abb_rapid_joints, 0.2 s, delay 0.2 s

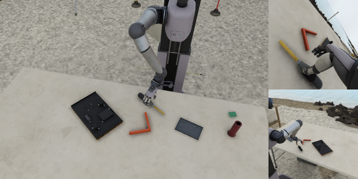R joints 105 14 29 110 48 59 -33, 460 -102 65, 0 0 -100, 86 -50 0, 60, tips 12 3 105, 18 75 105, 4 76 105, -11 76 102. Torso joints 829. Base. Camera 1278 -21 1125, -64 -15 -76, -21 98 -1
MoveAbsJ [105.2,14.4,29.5,109.9,48.1,58.6,-33.2], vmax, fine, tool0;
g_MoveTo 59.7;
Set_thumb [12.3,3.2,104.6];
Set_index [17.7,75.4,105.2];
Set_middle [3.6,75.6,105.2];
Set_ring [-10.7,75.7,102.3];
Set_torso [828.9];
Set_base [0.0,0.0,0.0];

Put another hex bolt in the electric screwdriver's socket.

MoveAbsJ [105.5,14.9,29.2,110.7,47.5,58.7,-32.6], vmax, fine, tool0;
g_MoveTo 59.9;
Set_thumb [12.4,3.3,104.6];
Set_index [17.6,75.6,105.1];
Set_middle [3.6,76.0,105.4];
Set_ring [-10.7,75.9,102.3];
Set_base [53.4,43.1,0.3];
